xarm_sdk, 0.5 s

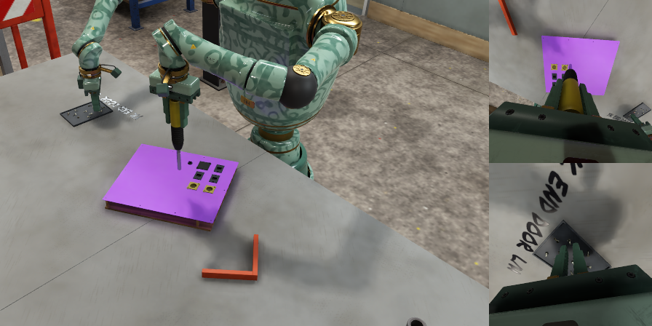R 432 -440 27, 0 1 -100, 58 82 0, 11. L 504 93 272, 0 0 -100, 36 -93 0, 30. Base. Camera 1139 922 972, -57 -53 -63, -71 71 4
right.set_servo_cartesian([432.0, -439.7, 27.2, 179.7, -0.1, 144.9])
right.set_gripper_position(83)
left.set_servo_cartesian([503.9, 93.0, 271.6, -179.8, 0.2, 21.2])
left.set_gripper_position(232)
base.move(0.0, 0.0, 0.0)

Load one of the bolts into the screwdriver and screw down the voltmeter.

right.set_servo_cartesian([432.1, -439.9, 14.8, 179.7, -0.1, 144.4])
left.set_servo_cartesian([503.8, 93.0, 272.5, -179.8, 0.2, 21.2])
left.set_gripper_position(154)
base.move(0.0, -0.1, 0.0)
